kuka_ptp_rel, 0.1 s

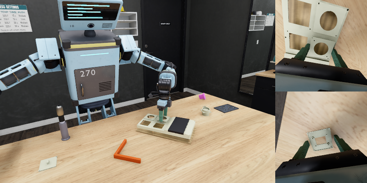R joints 52 68 -51 72 -103 70 -44, 423 -584 772, 0 0 -100, -68 73 0, 84. L joints 57 59 -57 111 -115 85 -99, 406 313 822, -1 -5 -100, -58 81 -4, 73. Torso joints 467. Base. Camera 1159 -225 1294, -85 42 -31, 45 89 -5

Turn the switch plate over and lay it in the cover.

R: PTP_REL {A1 -0.02, A2 0.04, A3 0.00, A4 0.08, A5 0.00, A6 -0.01, A7 0.04}
R: GRIP(55.7)
L: PTP_REL {A1 -0.02, A2 0.08, A3 0.02, A4 -0.06, A5 0.04, A6 -0.08, A7 -0.12}
L: GRIP(59.1)
